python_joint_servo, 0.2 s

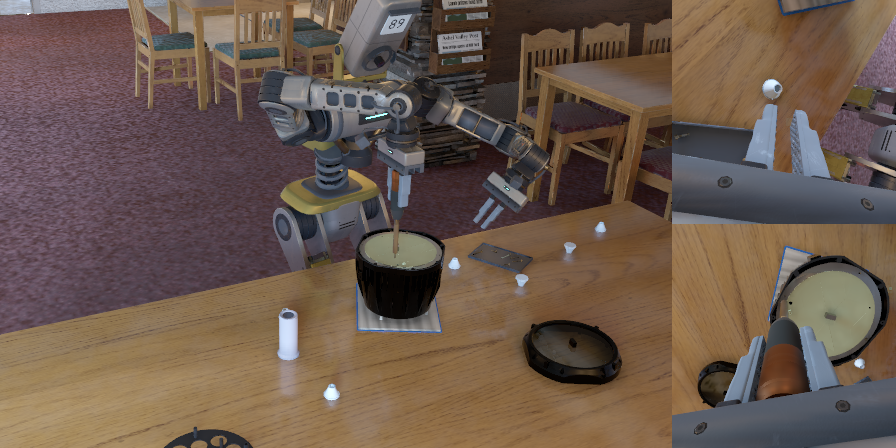R joints 132 37 -125 76 123 -93 129, 501 -268 326, 0 0 -100, -98 18 0, 31. L joints 54 45 -53 100 101 -86 -21, 409 119 126, -21 -58 -79, -88 -24 41, 14. Torso joints 359. Base. Camera 1605 -1303 991, -71 56 -44, 61 79 2
right.servo_j([2.311, 0.654, -2.184, 1.322, 2.141, -1.615, 2.257])
right.gripper.move(0.031)
left.servo_j([0.945, 0.788, -0.924, 1.742, 1.770, -1.504, -0.370])
left.gripper.move(0.014)
torso.move(0.359)
base.move(0.000, 0.000, 0.000)

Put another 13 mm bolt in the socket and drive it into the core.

right.servo_j([2.312, 0.654, -2.183, 1.322, 2.141, -1.616, 2.257])
right.gripper.move(0.000)
left.servo_j([0.953, 0.797, -0.940, 1.773, 1.702, -1.543, -0.598])
left.gripper.move(0.015)
